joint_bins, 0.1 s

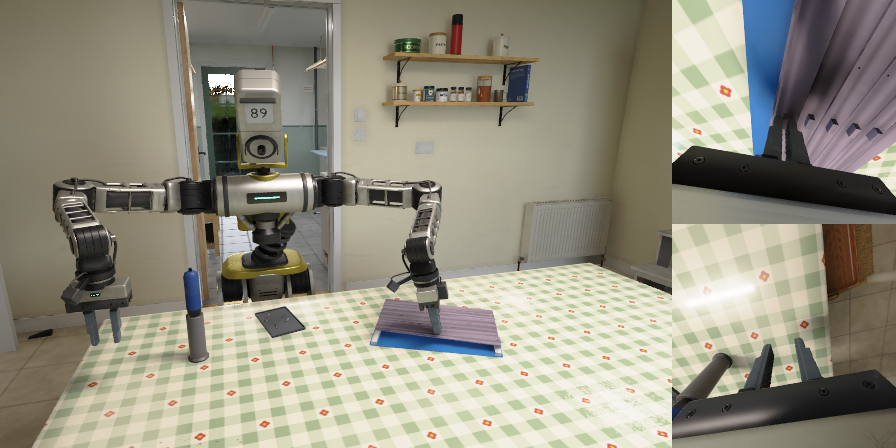R joints 108 64 -115 91 -82 81 25, 457 -378 113, -1 0 -100, 0 -100 0, 30. L joints 91 60 -107 95 -107 75 -82, 481 378 39, 13 23 -97, -86 51 0, 7. Torso joints 332. Base. Camera 1322 -116 554, -93 25 -25, 26 96 0

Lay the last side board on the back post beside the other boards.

128 128 128 128 128 128 128 70 127 128 128 127 128 127 127 0 128 128 128 128
